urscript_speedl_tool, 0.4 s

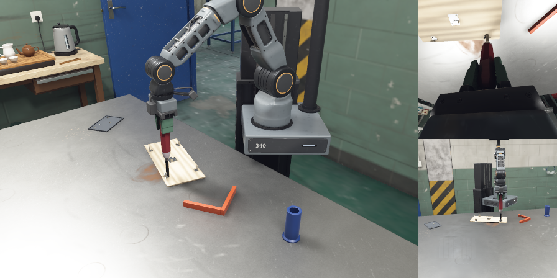R -149 512 1055, 0 100 1, 52 0 -86, 28. Base. Camera 1477, -1 47 88, 100 2 0

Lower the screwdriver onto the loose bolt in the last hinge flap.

speedl(in_tool([-0.004, -0.008, -0.001, 0.00, 0.00, 0.00]), a=5)
rq_move(255)
set_base([0.000, 0.000, 0.000])
